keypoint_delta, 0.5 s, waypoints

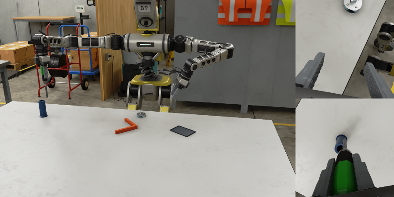R -606 442 1684, 0 100 0, 64 0 -77, 27. L 146 567 1676, -49 87 -3, -4 1 100, 66. Base. Camera 697, 0 33 94, 100 1 0

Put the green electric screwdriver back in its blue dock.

R466499498516500479482500520 L500500500 B500500500
